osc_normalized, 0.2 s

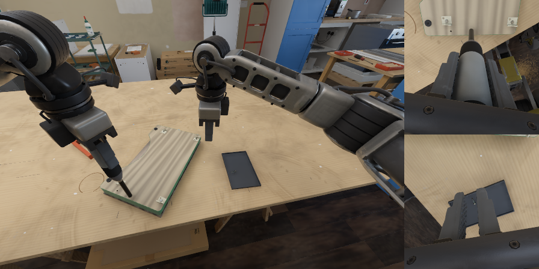R 456 9 159, 0 0 -100, 100 1 0, 14. L 318 219 205, 0 -2 -100, -50 -86 1, 32. Base. Head 4 42. Camera 123 5 457, 74 5 -67, 7 -100 0

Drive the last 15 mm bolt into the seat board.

[0.000, 0.000, 0.000, 0.000, 0.000, 0.000, 0.74, 0.003, 0.004, 0.014, 0.000, 0.000, 0.000, 1.00, 0.000, 0.000, 0.000, 0.000, 0.000]
